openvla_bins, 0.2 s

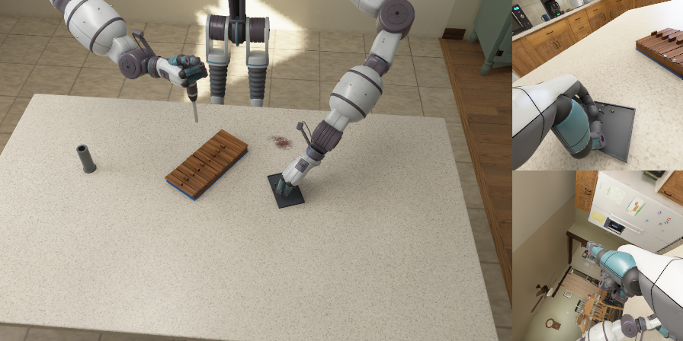R -120 -310 1364, 96 -28 4, 25 75 -61, 0, tips 86 116 98, 31 46 82, 7 43 72. L 109 59 1716, -19 52 83, 58 -63 52, 2, tips 24 -42 133, 27 -75 136, 8 -54 93. Base. Camera 1376, 1 -63 -77

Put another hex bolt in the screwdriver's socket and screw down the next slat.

128 128 128 128 128 128 0 128 128 128 128 128 128 128 128 128 128 130 130 128 128 128 5 128 128 128 128 128 128 128 128 128 128 128 128
